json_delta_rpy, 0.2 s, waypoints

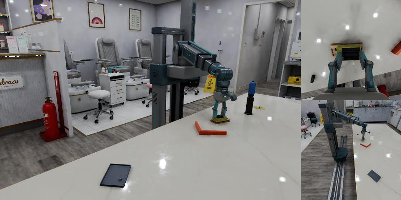R 524 -288 47, -2 0 -100, -34 -94 1, 48. Base. Camera 1029 -1317 425, -70 67 -27, 69 72 0

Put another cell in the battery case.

{"arm": {"grip": 0.66}, "base": {"forward": 0.0, "left": -0.1, "turn_left": 0.0}}
